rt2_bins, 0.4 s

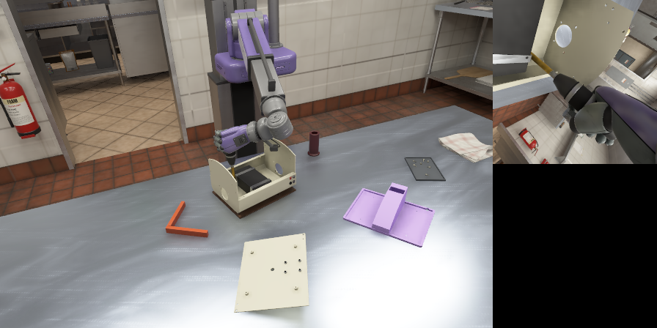R 556 -304 181, -93 -33 -18, 37 -89 -26, 0, tips 37 65 102, 19 31 75, 6 29 74, -8 26 68, -19 28 64. Base. Camera 1535 -523 711, -81 26 -53, 34 94 -6

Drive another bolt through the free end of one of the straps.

0 128 129 122 128 128 128 255 128 128 128 128 128 128 128 128 128 128 128 128 128 128 128 128 128 128
